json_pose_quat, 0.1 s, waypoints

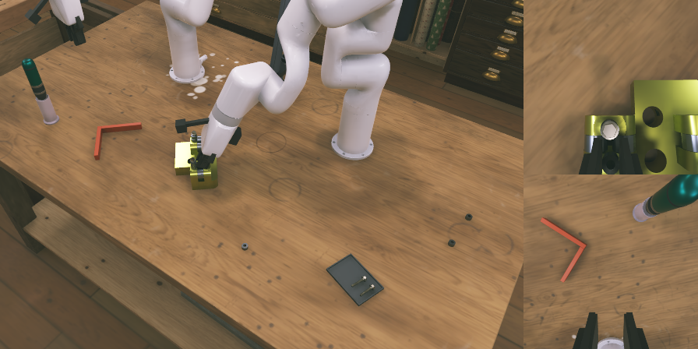R 400 -400 290, 0 0 -100, -21 -98 0, 23. L 426 67 92, 28 -32 -90, -75 -66 0, 15. Camera 1063 694 947, -57 -39 -72, -57 82 1
{"right": {"position": [0.400, -0.400, 0.290], "rotation": [0.001, 0.994, -0.108, -0.002], "gripper": 0.023}, "left": {"position": [0.426, 0.067, 0.092], "rotation": [0.089, 0.888, -0.405, 0.199], "gripper": 0.015}}

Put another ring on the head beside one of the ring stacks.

{"right": {"position": [0.400, -0.399, 0.289], "rotation": [0.002, 0.994, -0.108, 0.000]}, "left": {"position": [0.425, 0.068, 0.092], "rotation": [0.088, 0.890, -0.401, 0.199], "gripper": 0.008}}
